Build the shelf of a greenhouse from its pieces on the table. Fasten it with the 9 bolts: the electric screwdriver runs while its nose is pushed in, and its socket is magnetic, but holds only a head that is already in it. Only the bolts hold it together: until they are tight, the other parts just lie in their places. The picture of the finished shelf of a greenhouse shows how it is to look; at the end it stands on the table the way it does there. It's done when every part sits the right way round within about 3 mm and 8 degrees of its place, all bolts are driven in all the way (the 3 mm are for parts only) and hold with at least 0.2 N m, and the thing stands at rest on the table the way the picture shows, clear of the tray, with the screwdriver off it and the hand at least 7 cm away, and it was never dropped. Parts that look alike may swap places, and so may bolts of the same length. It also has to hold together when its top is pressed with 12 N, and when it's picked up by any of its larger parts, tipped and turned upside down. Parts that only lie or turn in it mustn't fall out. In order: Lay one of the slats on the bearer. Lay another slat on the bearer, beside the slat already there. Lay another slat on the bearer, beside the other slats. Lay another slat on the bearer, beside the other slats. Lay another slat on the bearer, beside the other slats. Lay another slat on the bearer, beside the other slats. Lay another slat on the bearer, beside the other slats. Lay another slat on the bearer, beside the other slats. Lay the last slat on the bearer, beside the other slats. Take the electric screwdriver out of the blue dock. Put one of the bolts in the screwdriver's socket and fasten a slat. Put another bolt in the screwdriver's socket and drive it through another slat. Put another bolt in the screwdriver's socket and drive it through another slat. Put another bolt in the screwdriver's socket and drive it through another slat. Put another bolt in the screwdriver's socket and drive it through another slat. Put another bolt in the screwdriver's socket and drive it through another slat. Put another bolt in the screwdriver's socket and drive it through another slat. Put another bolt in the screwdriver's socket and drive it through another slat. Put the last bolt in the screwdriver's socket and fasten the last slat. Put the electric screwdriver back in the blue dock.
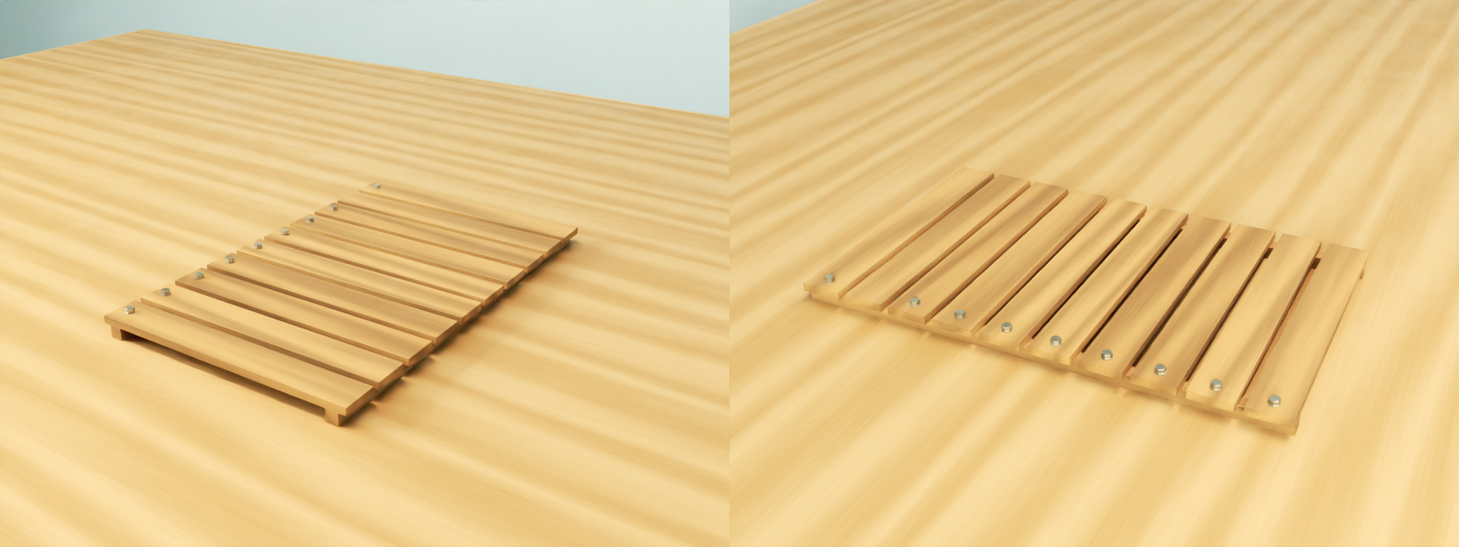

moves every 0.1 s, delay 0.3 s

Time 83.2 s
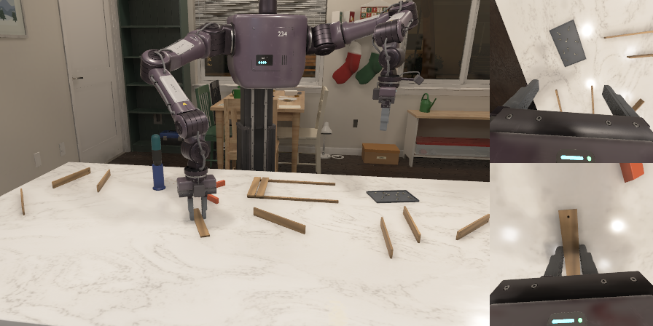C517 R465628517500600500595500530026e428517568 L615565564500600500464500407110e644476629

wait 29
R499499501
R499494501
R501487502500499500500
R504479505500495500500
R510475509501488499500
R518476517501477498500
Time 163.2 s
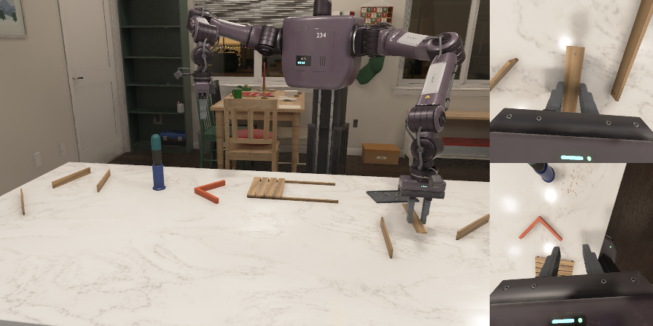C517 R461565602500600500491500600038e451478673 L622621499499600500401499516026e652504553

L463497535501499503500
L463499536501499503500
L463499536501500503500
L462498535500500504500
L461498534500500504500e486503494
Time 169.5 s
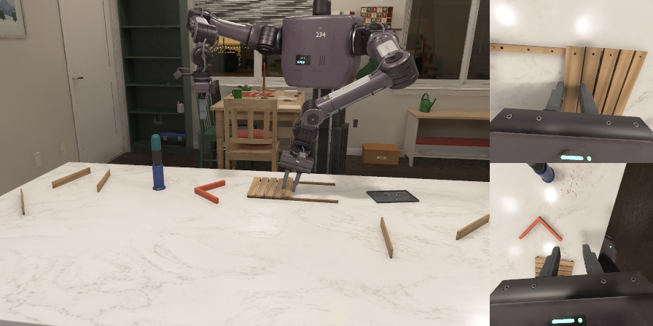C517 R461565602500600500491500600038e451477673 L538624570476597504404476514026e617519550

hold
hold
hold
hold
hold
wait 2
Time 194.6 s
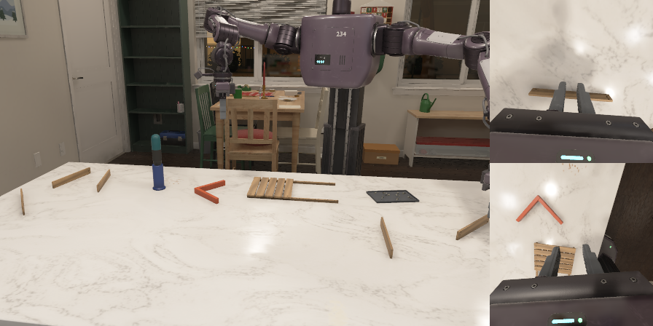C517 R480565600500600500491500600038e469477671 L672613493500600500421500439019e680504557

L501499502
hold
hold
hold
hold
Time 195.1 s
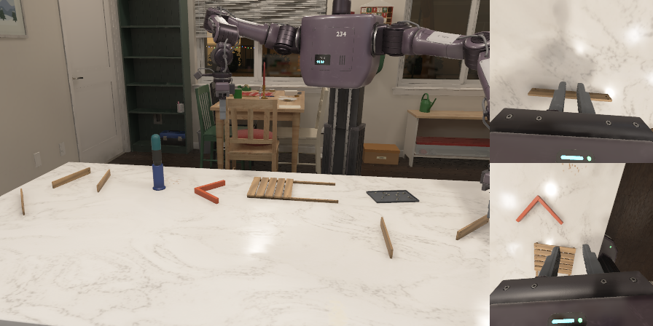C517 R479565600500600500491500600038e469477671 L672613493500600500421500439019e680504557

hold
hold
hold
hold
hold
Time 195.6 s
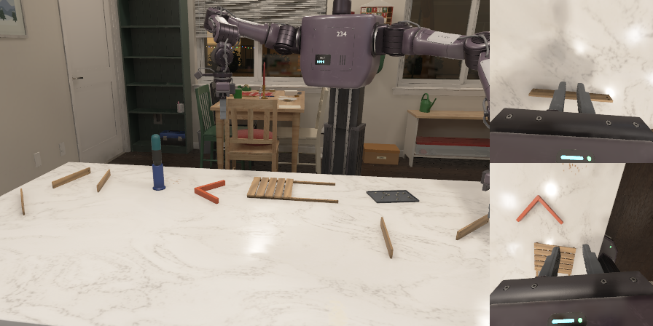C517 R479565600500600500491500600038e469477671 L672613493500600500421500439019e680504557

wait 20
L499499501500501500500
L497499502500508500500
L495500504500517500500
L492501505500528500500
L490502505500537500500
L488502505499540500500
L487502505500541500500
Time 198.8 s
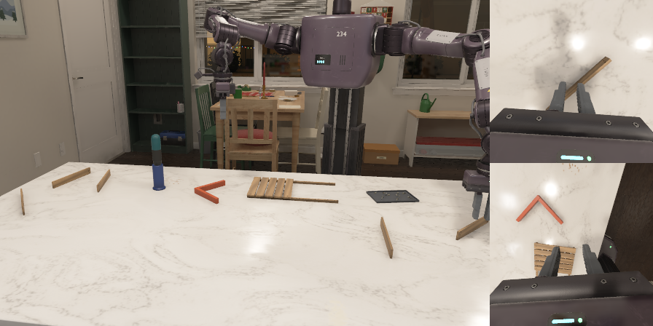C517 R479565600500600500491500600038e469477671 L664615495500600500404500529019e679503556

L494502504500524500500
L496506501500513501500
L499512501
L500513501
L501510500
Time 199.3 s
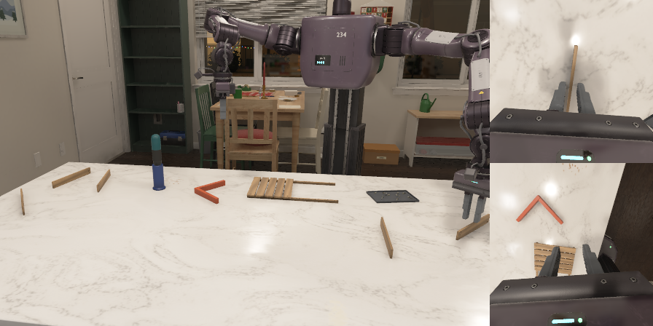C517 R479565600500600500491500600038e469477671 L659617497500600500437500578019e677503555

L503505498499500500500
L504502496
L504500496
L503500497500500500505
L502502499
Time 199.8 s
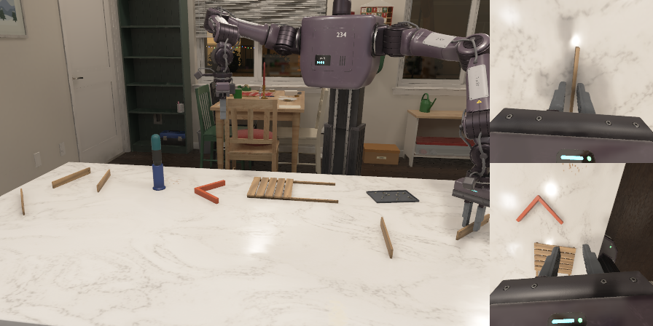C517 R479565600500600500491500600038e469477671 L660623496499600500440500580019e674506554

L501503500500500500513
L500503501
L500503501500500500505
L500504501
L500504501
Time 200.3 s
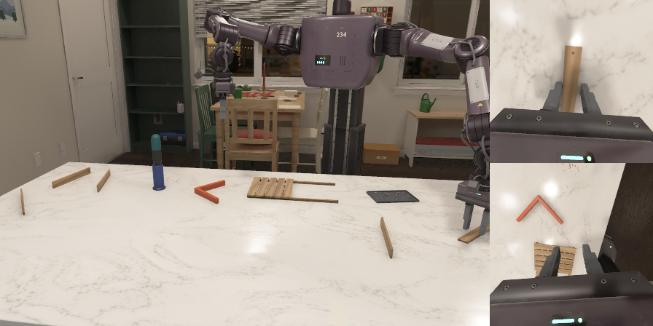C517 R479565600500600500491500600038e469477671 L661625494499600501440499580032e672508553

L500503501
L500502500499500500495
hold
L500500501
L500500501500500500495
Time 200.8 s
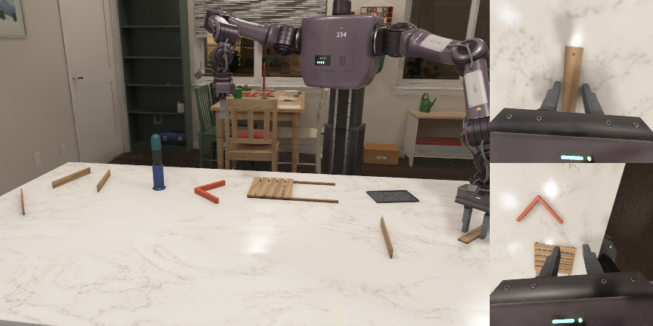C517 R479565600500600500491500600038e469477671 L661627494499600501440499580037e670509552

hold
L500500502500500500495
hold
hold
hold
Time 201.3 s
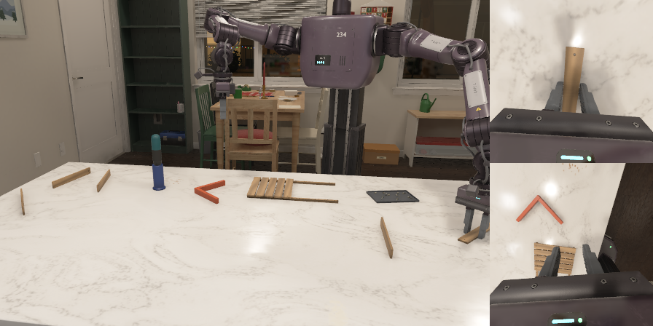C517 R479565600500600500491500600038e469477671 L661627494500600500440500580026e670510552

L500500502500500500495
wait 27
L500498501
L500494502
L499487502
L495479505500499500500
L489476510501497501500
L478478516501495501500
L468482523502494501500
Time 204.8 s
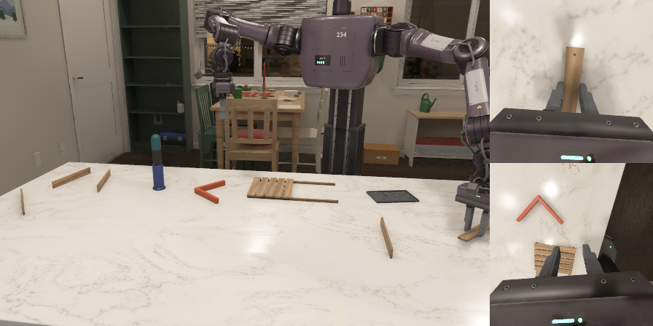C517 R479565600500600500491500600038e469477671 L661626494500600500440500580026e672508553

L461486527502493501500
L458491529502492502500
L456495531502492502500
L457498532503492502500
L456499531502491502500
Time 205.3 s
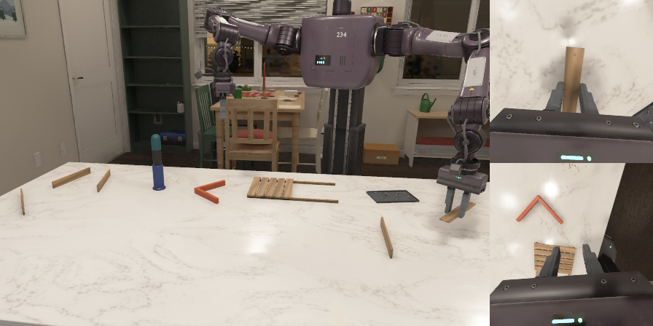C517 R479565600500600500491500600038e469477671 L647615503498600502433497574026e678502556

L457499530502491502500e487502494
L458499531502492502500
L457499531502492503500
L458499531501492503500
L459497531501492503500
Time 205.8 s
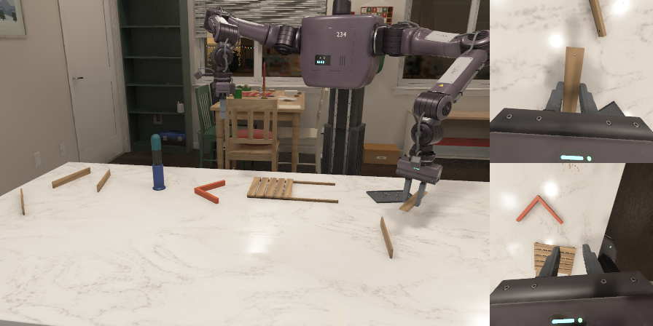C517 R479565600500600500491500600038e469477671 L625614517494600505423492563026e676503554

L460498531502492502500e480505492
L460500530502491502500
L458500530501491503500
L458499530501492503500
L458498530501492503500
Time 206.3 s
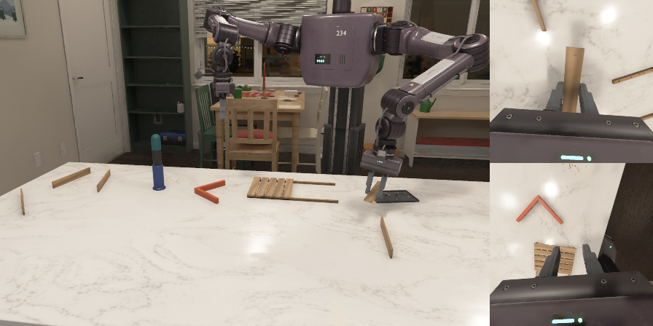C517 R479565600500600500491500600038e469477671 L599613535488599507413486548026e668506551

L458498530501492503500e468508495
L459498530501492502500
L459498529501492503500
L458500530501491503500
L459502528500491503500
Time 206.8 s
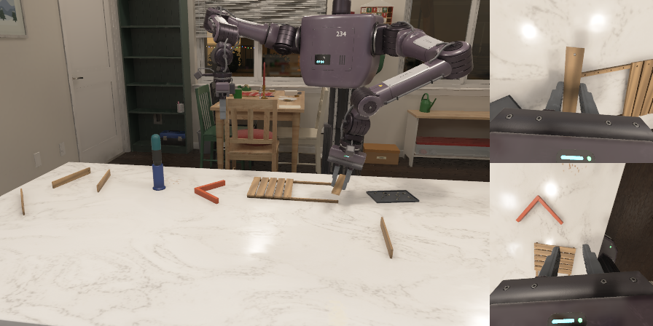C517 R479565600500600500491500600038e469477671 L575613550482598506408481533026e654511547

L463504525500493503500
L470506521500495502500
L481507514500496501500
L491507508
L498506502500499501500
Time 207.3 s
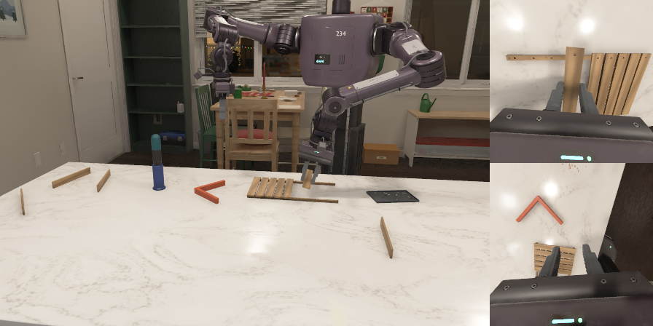C517 R479565600500600500491500600038e469477671 L554614564477597504405477519026e636518548

L501504501
hold
hold
hold
hold
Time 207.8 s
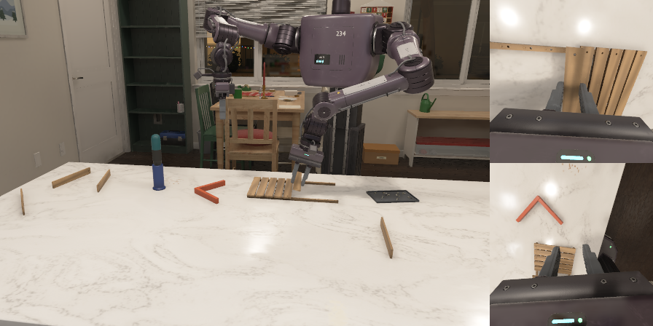C517 R479565600500600500491500600038e469477671 L546618569476597503404475514026e630522550

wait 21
L501500500
L501505500
L502510499501500500500
L502510500
L501508500e495501501
L501506500
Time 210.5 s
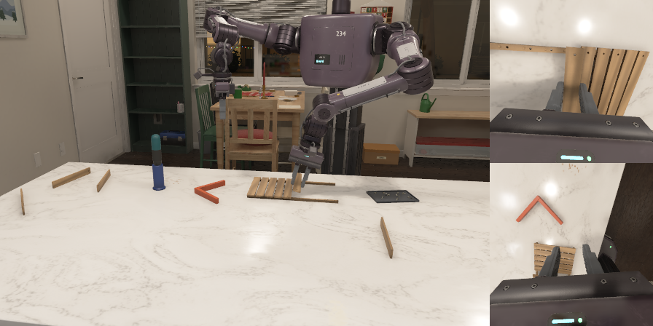C517 R479565600500600500491500600038e469477671 L546619569476597503404476514026e630522550

L501503500
L502502501
L502502500
hold
L501501500
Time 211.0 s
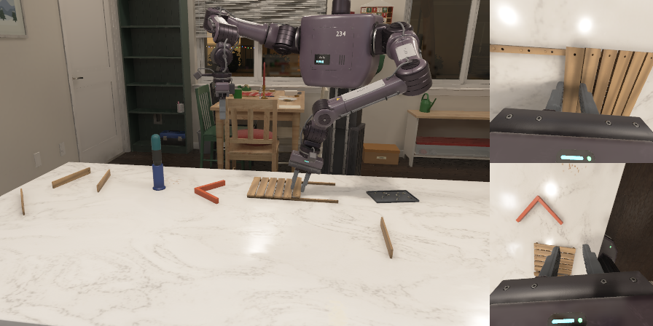C517 R479565600500600500491500600038e469477671 L546623569476597504404475514026e629524550

hold
L501501501
hold
hold
hold
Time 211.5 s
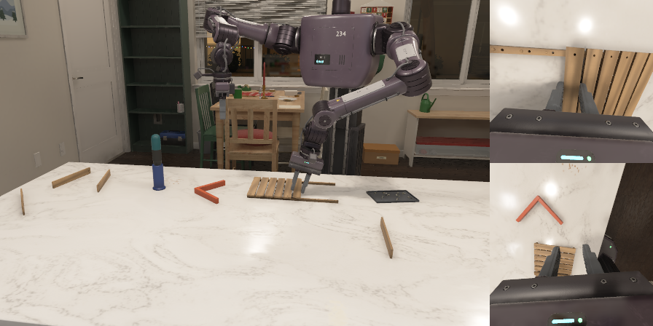C517 R479565600500600500491500600038e469477671 L546624568476597504404476514026e629524551

hold
hold
hold
hold
hold
hold
hold
hold
hold
hold
hold
hold
hold
hold
hold
hold
hold
hold
hold
hold
hold
hold
hold
L501500501500501500500
L502500501
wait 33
L501500500500500500514
L501500500500500500504
hold
hold
hold
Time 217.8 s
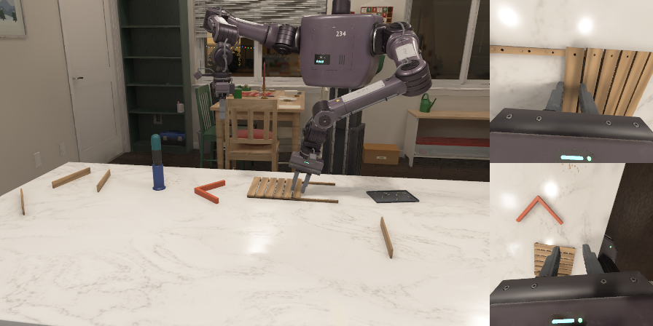C517 R479565600500600500491500600038e469477671 L546624569476597504404476515026e629524551

L501499501501500500495
L501497501
L501493500
L501486500499500500506
L502475501499500498500
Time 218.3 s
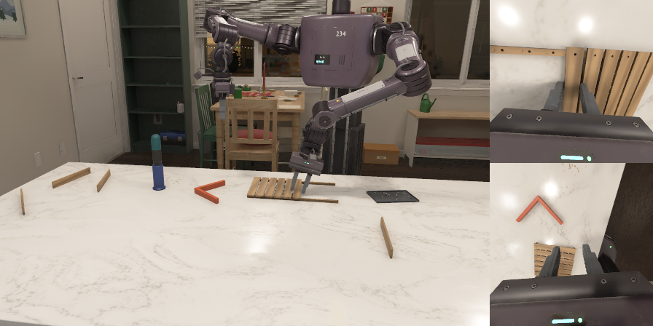C517 R479565600500600500491500600038e469477671 L546625569476597505404476515030e629524551

L501466502499500495500
L499461503498500489500
L497462504497500485500e459475503
L496468504497499486500e458472505
L498478502498499490505
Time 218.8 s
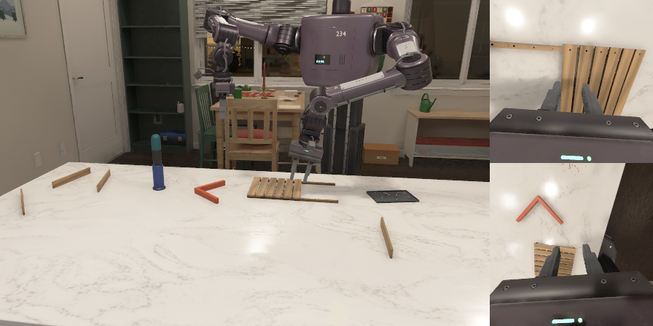C517 R479565600500600500491500600038e469477671 L547612569482598503403481515036e628520549

L501489501499500495500e484488504
hold
L502500500
hold
hold
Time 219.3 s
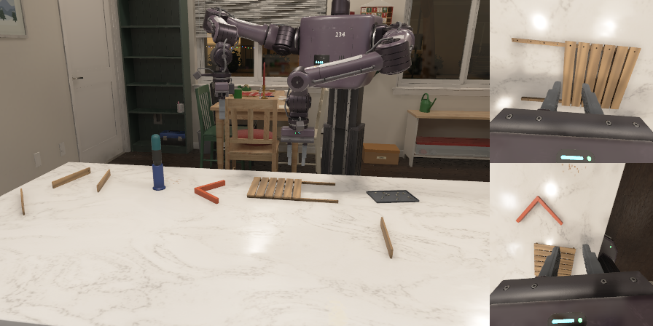C517 R479565600500600500491500600038e469477671 L545600570499600500401499515036e612508550

hold
hold
L502499500500500500503
hold
hold
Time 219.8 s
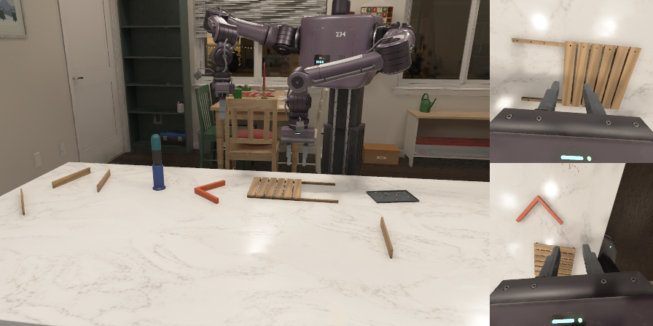C517 R479565600500600500491500600038e469477671 L545601570499600500401499515041e612508550

hold
L501500501500500500495
hold
hold
hold
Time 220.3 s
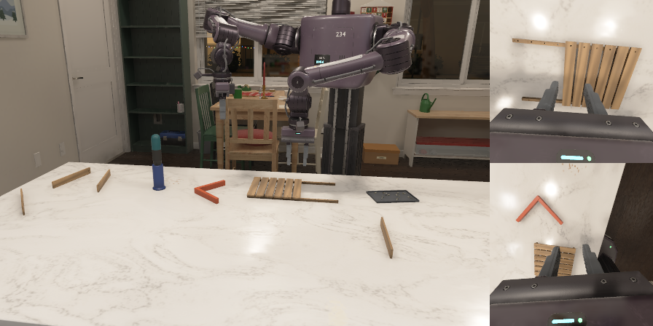C517 R479565600500600500491500600038e469477671 L545600570500600500401500515044e612508550

hold
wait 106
L503500498500498500495
L508501492500495500500e504493497
L515503483500490500500
L524504474500484500500e523496491
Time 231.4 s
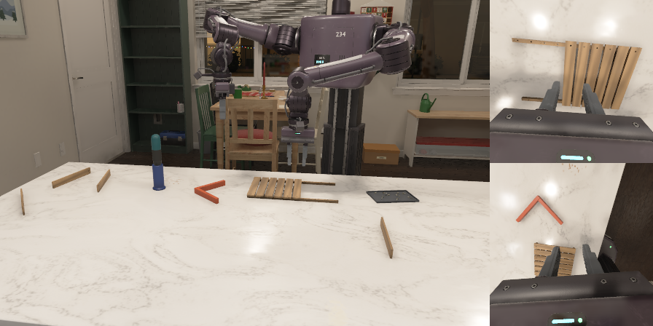C517 R479565600500600500491500600038e469477671 L545601570500600500401500515039e612508550

L531505468500480500495
L534505464500478500500
L534505463500477500495
L534506462499476500500
L534506461499476500495
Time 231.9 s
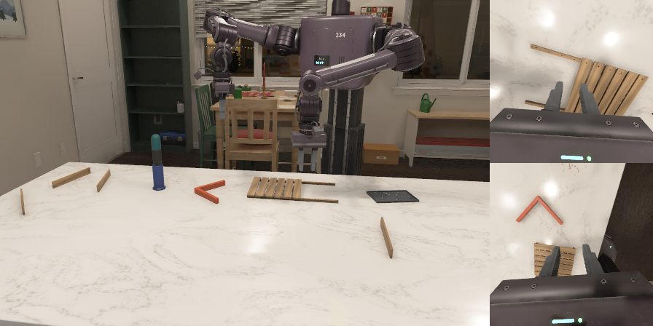C517 R479565600500600500491500600038e469477671 L553602561500600500400500496029e622506547

L535506460500477500500
L535506460500477500500e526499500
L535506461500476500500
L534505461500476500500
L535505462500477500500
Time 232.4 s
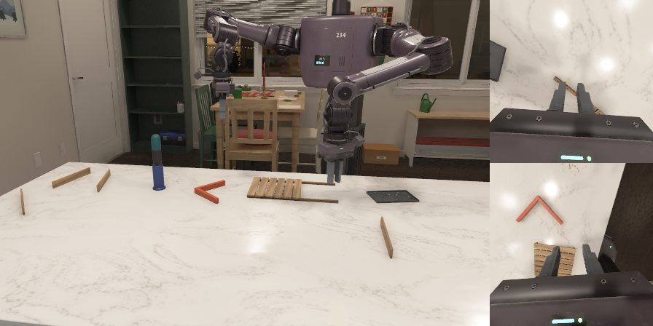C517 R479565600500600500491500600038e469477671 L572606540500600499412500453019e641508545

L534505463499477500500
L534506463499476500500
L533506464500477500500
L532505465500478500500e501502501
L528505471499481500500
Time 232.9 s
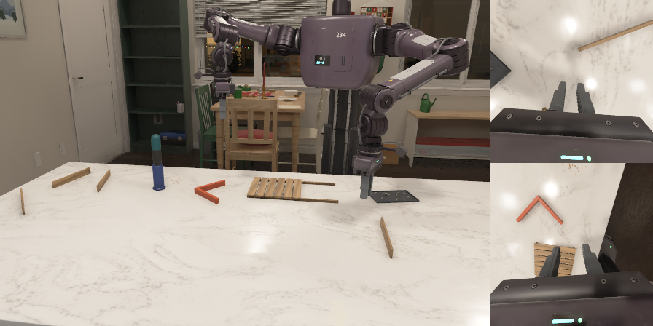C517 R479565600500600500491500600038e469477671 L593610517500600500445500416019e653508547

L520503479499487500500
L512501488500492500500
L505499496
hold
hold
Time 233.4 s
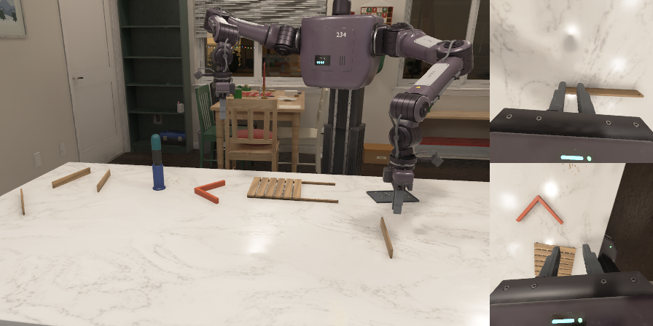C517 R479565600500600500491500600038e469477671 L609613500500600500479500402019e656510547

hold
hold
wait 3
B504502500
B513505500
B523509500
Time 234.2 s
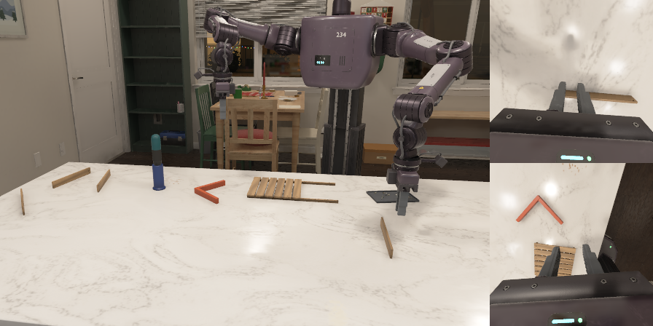C517 R479565600500600500491500600038e469477671 L610613499500600500482500402019e655510547

B529511500
B528510500
L501500500 B521507500
B509504500
hold
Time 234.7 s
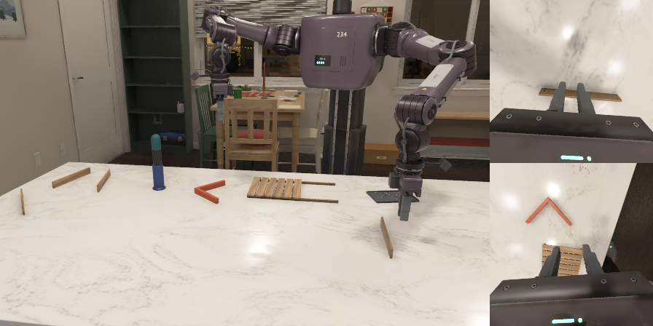C517 R478565591500600500491500600038e468477662 L608613490500600500482500402019e653510538

hold
hold
hold
hold
hold
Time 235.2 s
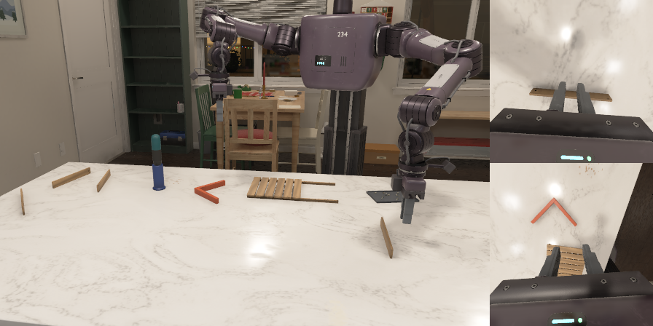C517 R477564587500600499491501600038e467477657 L608612485500600499482499402019e654510533

hold
hold
hold
hold
hold
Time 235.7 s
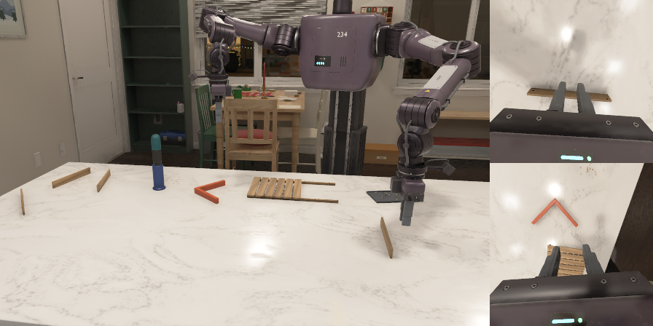C517 R477565585500600500491500600038e467477657 L608613484500600500482500402019e653510533

hold
hold
hold
hold
hold
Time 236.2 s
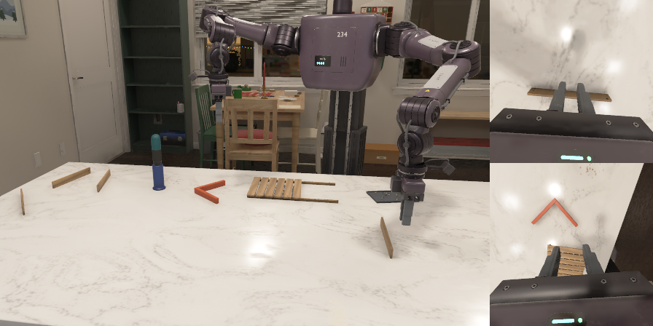C517 R477565585500600500491500600038e467477657 L607613484500600500482500402019e653510533

hold
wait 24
L499500502500493500500
L497501504500484500500
L495502507500473500500
L493502509500464500500
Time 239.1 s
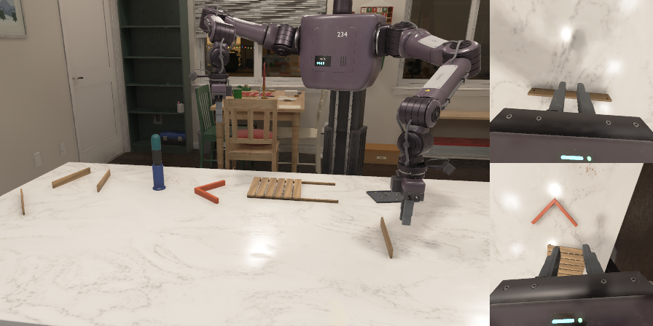C517 R477565585500600500491500600038e467477657 L608613484500600500484500401019e653510533

L492502510500460500500
L491502510500460500500
L492502509500459500500
L492503509500459500500
L492503509500459500500e494507501
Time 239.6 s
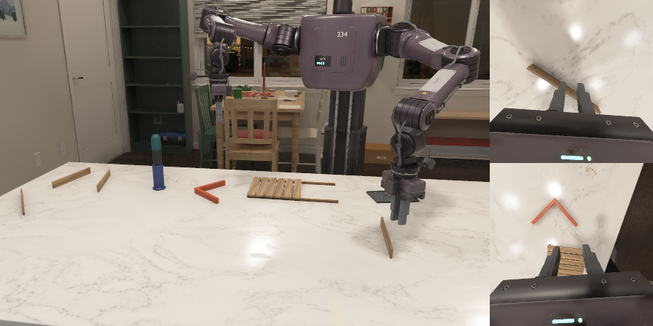C517 R477565585500600500491500600038e467477657 L604614488500600500543500410019e653514534

L492503509500460500500
L494502507499466500500
L496503507500475500500
L498507504500486500500
L499513502500495500500
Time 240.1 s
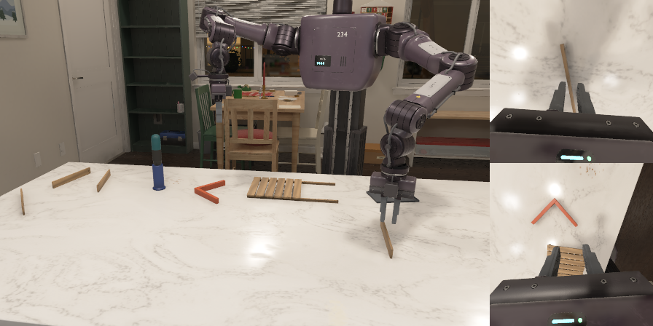C517 R477565585500600500491500600038e467477657 L599616492500600500593500464019e652519535

L500514501
L502510500
L505506500
L508503500
L508501499
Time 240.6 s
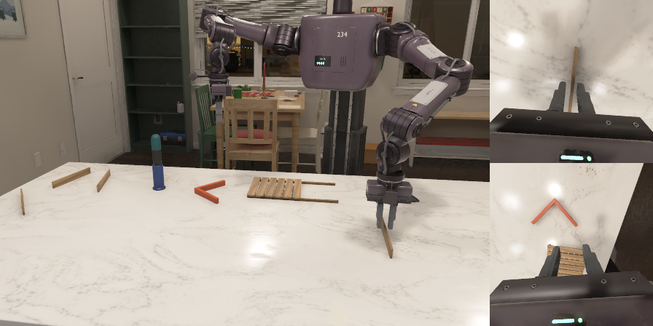C517 R477565585500600500491500600038e467477657 L598622493501600500598499481019e650522536

L506500499500500500504
L504501500
L503503501500500500512
L502504501
L501504501500500500517
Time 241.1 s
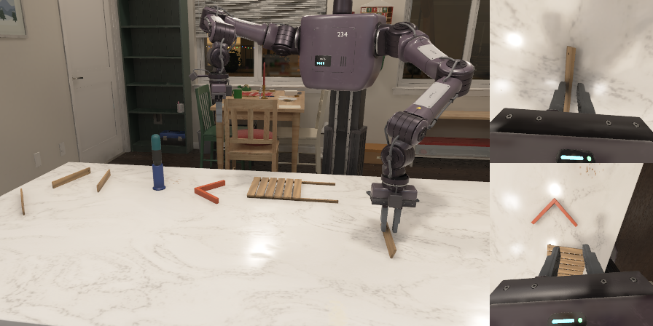C517 R477565585500600500491500600038e467477657 L601624492501600500598499481019e651523536

L501504501
L502504501
L502504501
L501504501499500501495
hold
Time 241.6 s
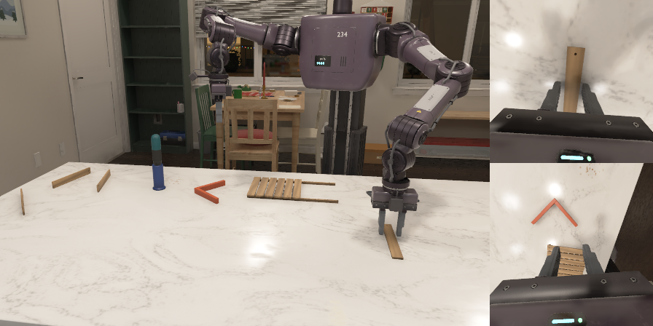C517 R477565585500600500491500600038e467477657 L602626492501600500598499481036e651524536

L501501501500500500500
hold
hold
L500501501500500500495
hold
